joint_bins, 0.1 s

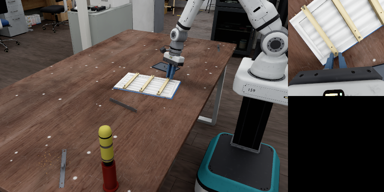R joints 86 36 122 35 20 -96, 131 -460 28, 20 -9 -98, -40 -92 0, 15. Torso joints 463. Base. Camera 1252 -32 603, -76 -40 -51, -46 89 0

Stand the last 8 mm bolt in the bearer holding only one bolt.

128 125 128 124 130 133 35 128 128 128 128
